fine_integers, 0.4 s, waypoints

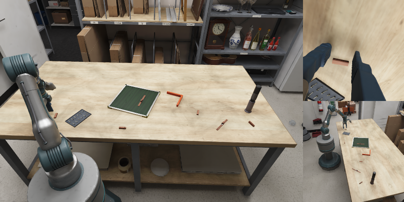R 485 277 31, 10 0 -99, 99 13 10, 54. Base. Camera -475 -443 926, 77 1 -63, 3 -100 1
48494,27689,3094,20232,22979,1071,5377,0,0,0

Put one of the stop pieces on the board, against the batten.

48649,25278,2228,20236,22963,1092,5390,-4,7,0
